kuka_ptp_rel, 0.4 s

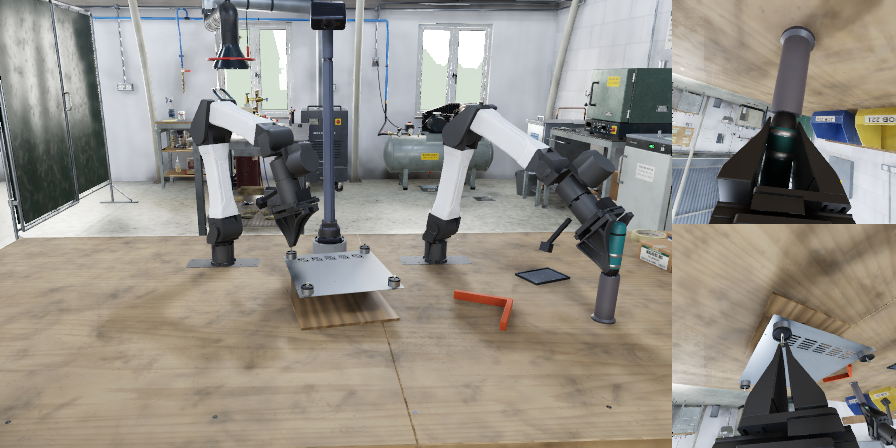R joints 46 -9 113 55 89 -2, 253 -100 121, 23 27 -93, -75 66 0, 6. L joints -38 10 107 12 83 -5, 446 576 122, 68 38 -62, -49 87 0, 33. Camera 1451 -45 502, -96 4 -27, 4 100 0

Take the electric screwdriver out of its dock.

R: PTP_REL {A1 0.00, A2 0.00, A3 0.57, A4 -0.55, A5 0.00, A6 -0.03}
R: GRIP(0.0)
L: GRIP(22.9)
